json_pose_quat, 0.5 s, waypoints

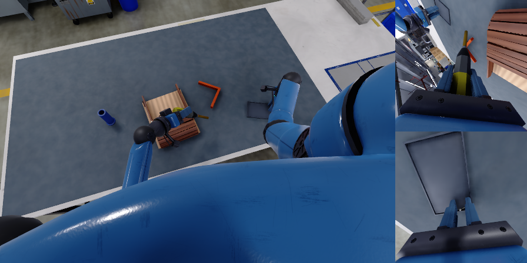R 439 -537 15, 0 1 -100, 92 -39 -1, 22. L 451 -66 194, 50 -73 -47, 35 66 -66, 38. Base. Camera 85 -16 880, 35 -10 -93, -28 -96 0
{"right": {"position": [0.439, -0.537, 0.015], "rotation": [0.004, -0.834, -0.552, 0.000], "gripper": 0.022}, "left": {"position": [0.451, -0.066, 0.194], "rotation": [0.316, 0.053, 0.856, -0.406], "gripper": 0.038}, "base": [0.000, 0.000, 0.000]}

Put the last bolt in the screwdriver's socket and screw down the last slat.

{"right": {"position": [0.439, -0.538, 0.015], "gripper": 0.012}, "left": {"position": [0.450, -0.066, 0.195], "rotation": [0.317, 0.053, 0.855, -0.407], "gripper": 0.028}}
